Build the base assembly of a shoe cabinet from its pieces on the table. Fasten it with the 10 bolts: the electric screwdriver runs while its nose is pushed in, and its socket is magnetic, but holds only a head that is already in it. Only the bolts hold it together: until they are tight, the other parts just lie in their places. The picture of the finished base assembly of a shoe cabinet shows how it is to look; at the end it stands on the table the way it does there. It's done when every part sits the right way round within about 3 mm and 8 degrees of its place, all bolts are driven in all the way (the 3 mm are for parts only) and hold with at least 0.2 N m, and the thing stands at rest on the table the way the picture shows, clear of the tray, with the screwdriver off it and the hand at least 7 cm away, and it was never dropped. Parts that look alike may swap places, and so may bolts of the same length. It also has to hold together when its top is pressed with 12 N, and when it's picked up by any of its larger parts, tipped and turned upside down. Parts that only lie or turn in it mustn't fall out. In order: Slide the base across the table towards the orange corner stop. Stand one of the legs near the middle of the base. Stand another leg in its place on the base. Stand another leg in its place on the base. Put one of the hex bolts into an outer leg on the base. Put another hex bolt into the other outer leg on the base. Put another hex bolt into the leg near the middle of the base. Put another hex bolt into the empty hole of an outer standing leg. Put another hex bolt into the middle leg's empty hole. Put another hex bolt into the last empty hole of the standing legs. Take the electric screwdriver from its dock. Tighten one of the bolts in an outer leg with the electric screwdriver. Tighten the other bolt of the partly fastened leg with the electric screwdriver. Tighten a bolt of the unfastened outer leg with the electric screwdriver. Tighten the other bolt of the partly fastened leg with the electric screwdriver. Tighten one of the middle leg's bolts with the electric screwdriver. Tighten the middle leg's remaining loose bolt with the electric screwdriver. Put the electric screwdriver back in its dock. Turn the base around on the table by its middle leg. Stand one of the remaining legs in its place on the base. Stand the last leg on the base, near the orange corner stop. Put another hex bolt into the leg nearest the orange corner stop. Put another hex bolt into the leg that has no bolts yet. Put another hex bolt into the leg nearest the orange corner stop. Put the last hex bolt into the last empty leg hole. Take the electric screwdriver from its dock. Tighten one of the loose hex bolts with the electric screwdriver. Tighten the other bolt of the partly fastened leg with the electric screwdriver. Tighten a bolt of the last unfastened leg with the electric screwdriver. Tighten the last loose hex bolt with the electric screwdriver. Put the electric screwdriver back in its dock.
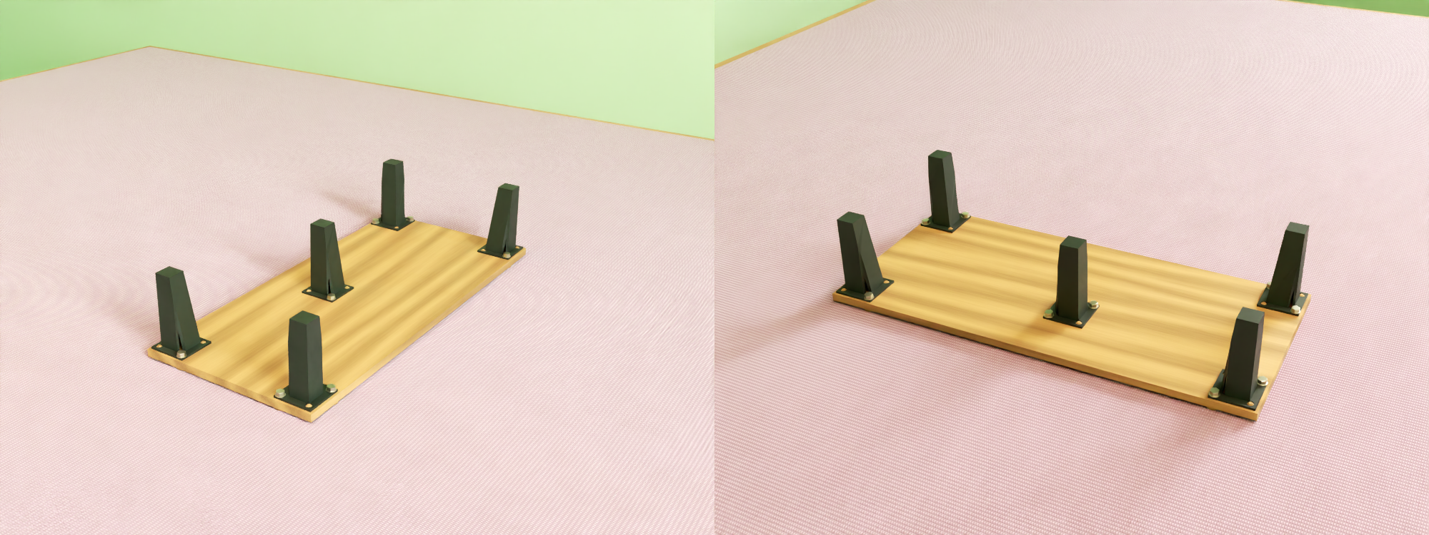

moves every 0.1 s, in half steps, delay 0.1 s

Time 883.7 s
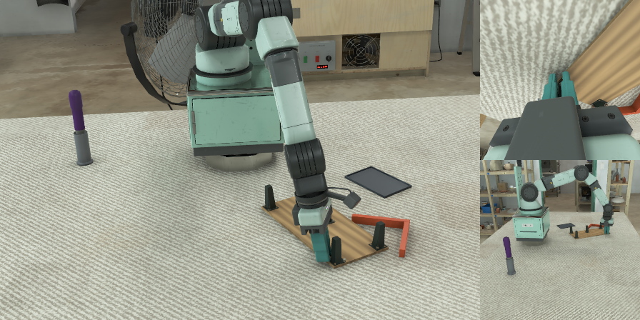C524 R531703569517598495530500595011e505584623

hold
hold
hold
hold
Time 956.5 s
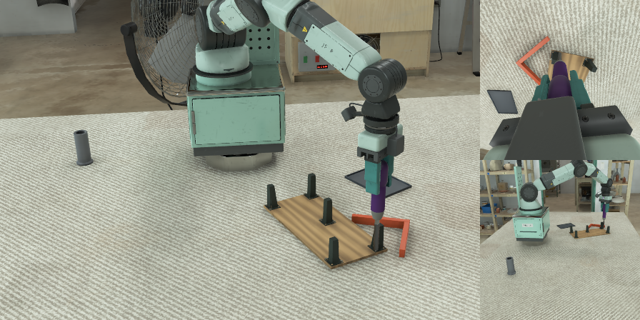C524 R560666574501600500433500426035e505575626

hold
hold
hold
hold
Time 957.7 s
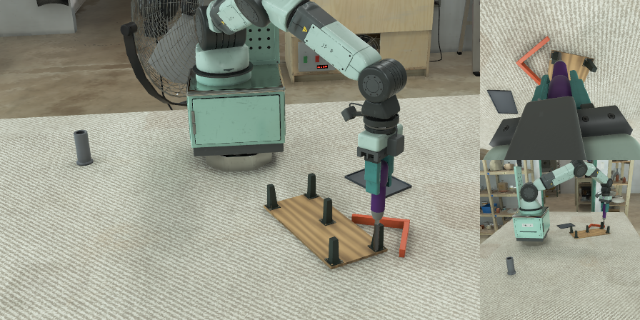C524 R560666574501600500433500426035e505575626

hold
R498500500
R500502500
R500504500
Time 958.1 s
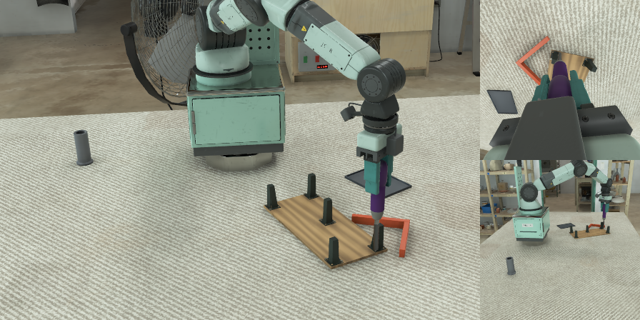C524 R560666574501600500433500426035e505575626

hold
R500506500
R498508500
hold
R498508500
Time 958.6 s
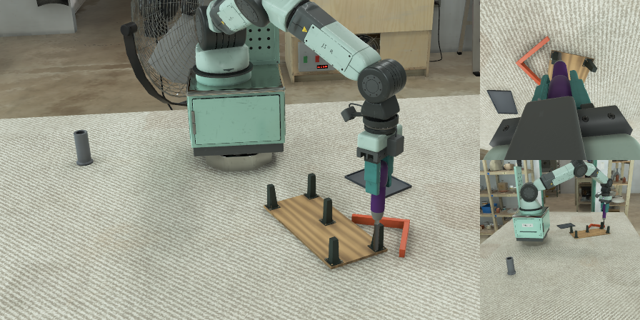C524 R560666574501600500433500426035e505575626

hold
R500508500
hold
hold
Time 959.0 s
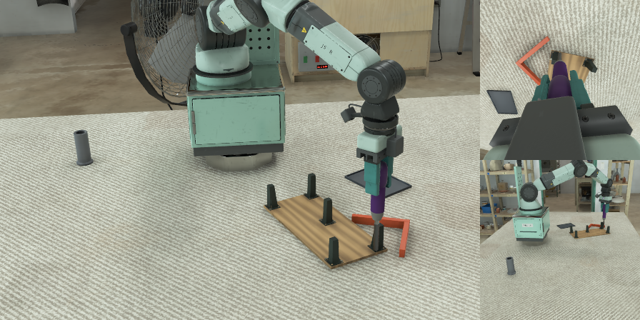C524 R560666574501600500433501426035e505575626

hold
hold
hold
hold
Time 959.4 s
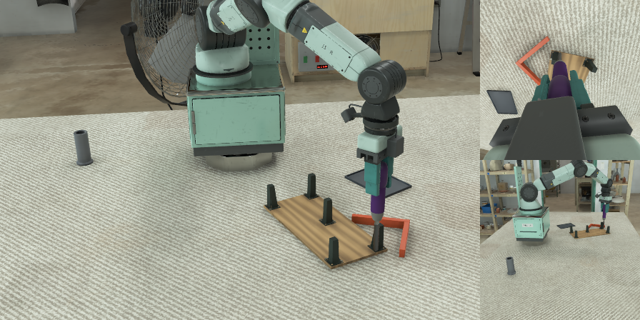C524 R560666574501600500433500426035e505576626

hold
hold
hold
hold
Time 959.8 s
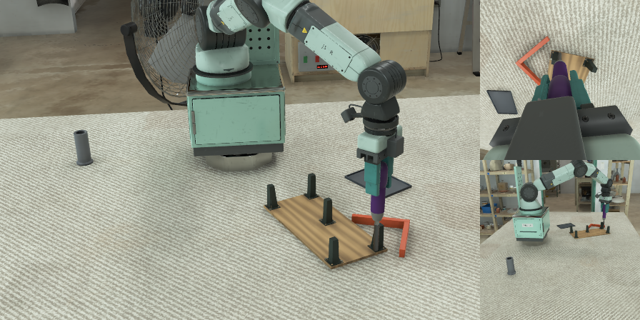C524 R560666574501600500433500426035e505576626

hold
hold
R500508502
R500510502
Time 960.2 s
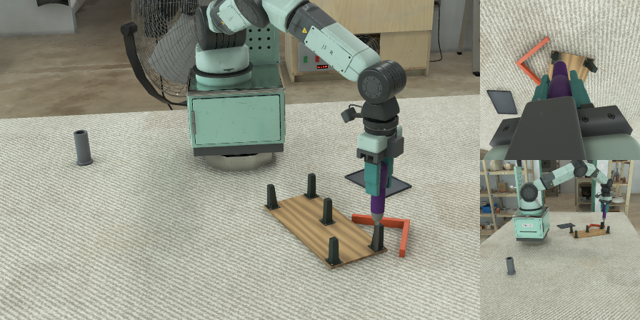C524 R560666574501600500433500426035e505576626

hold
R500510500
hold
hold
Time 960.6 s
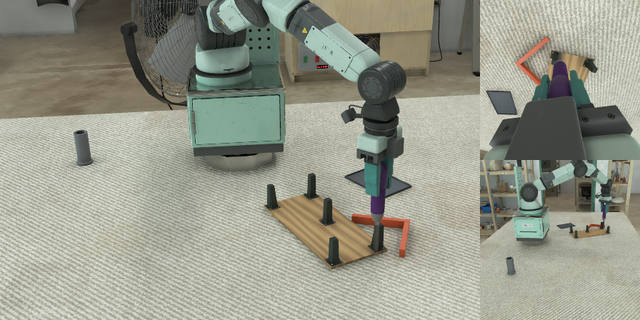C524 R560667574501600500433500426035e505576626

R500510500
hold
hold
hold
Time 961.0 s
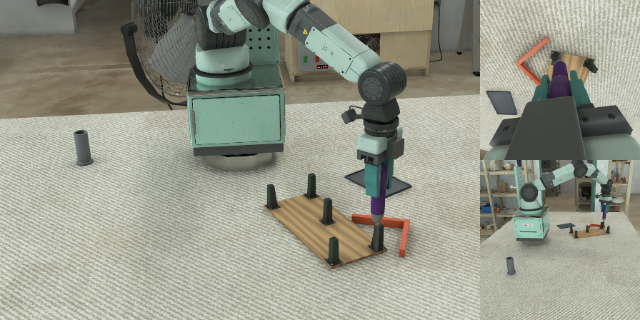C524 R560667574501600500433500426035e505576626

hold
hold
hold
hold
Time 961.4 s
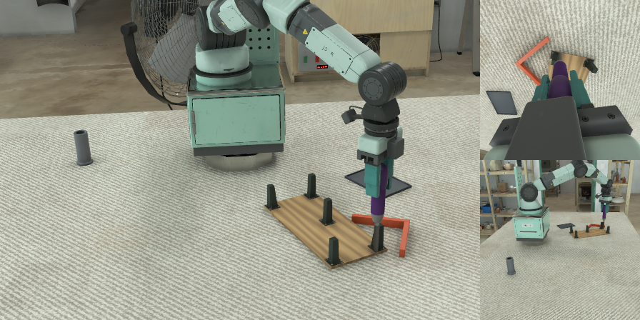C524 R560667574501600500433500426035e505576626

hold
hold
R498508500
hold
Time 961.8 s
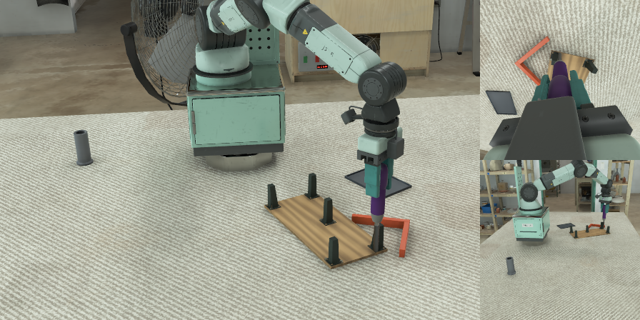C524 R560667574501600500433500426035e505576626

hold
R500506500
R500500500
R492496500501500494500
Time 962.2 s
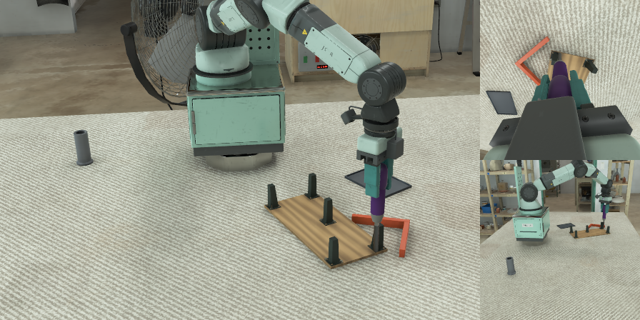C524 R560667574501600500433501426035e505576626

R470500496502500480500
R452504495502500466500
R446506494503500462500
R448510496503500464500
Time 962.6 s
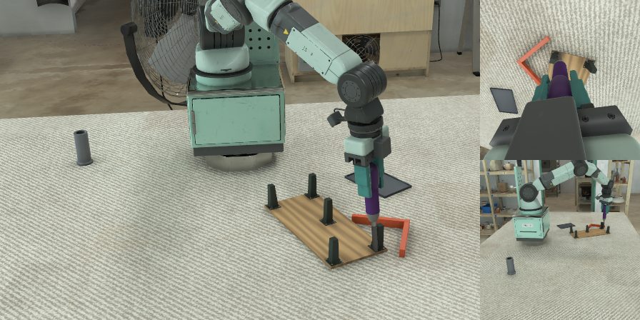C524 R554667574515599501434511426035e493573625

R448512496503500464500
R456510498504500470500
R474502497504500480500
R490492498502500490500
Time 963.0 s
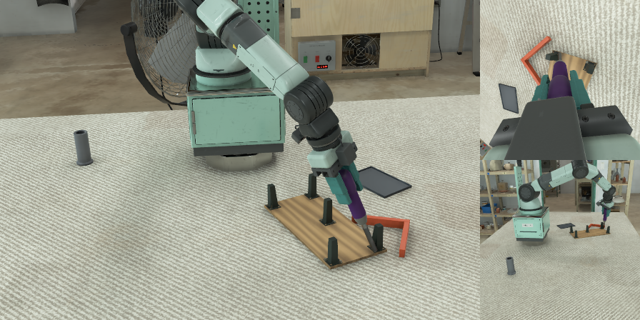C524 R545669573540592503439529427035e471575622

R499480496
R499478494
hold
hold
